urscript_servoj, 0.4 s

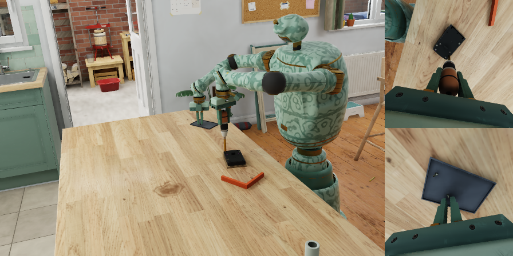R joints 79 74 -90 97 108 -78 -21, 460 -432 784, 4 9 -100, -91 41 0, 9. L joints 111 17 -98 94 130 -100 31, 493 31 951, 0 -2 -100, 97 25 -1, 34. Torso joints 258. Base. Camera 1096 1550 1566, -26 -89 -37, -95 31 -6
servoj([1.3863, 1.2961, -1.5694, 1.6912, 1.8763, -1.3548, -0.3692]) # right
rq_move(235) # right
servoj([1.9345, 0.2986, -1.7095, 1.6339, 2.2730, -1.7503, 0.5405]) # left
rq_move(175) # left
set_torso([0.258])
set_base([0.000, 0.000, 0.0000])

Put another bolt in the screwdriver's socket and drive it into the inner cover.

servoj([1.3677, 1.2888, -1.5746, 1.6814, 1.8580, -1.3257, -0.3797]) # right
rq_move(233) # right
servoj([1.9259, 0.3012, -1.7120, 1.6374, 2.2609, -1.7442, 0.5391]) # left
rq_move(254) # left
set_base([0.000, 0.000, -0.0001])
